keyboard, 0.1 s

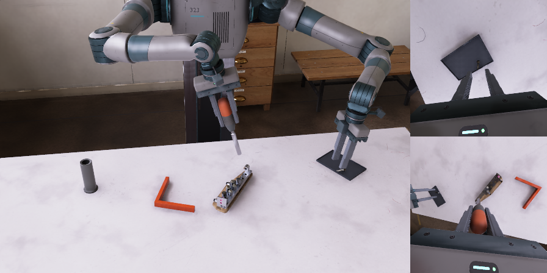R 68 771 1200, 27 96 4, -96 27 -4, 35. L 458 980 1261, -13 99 -4, 28 0 -96, 40. Base. Camera 1032, 0 57 82, 100 1 0

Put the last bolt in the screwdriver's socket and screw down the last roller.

R> x10
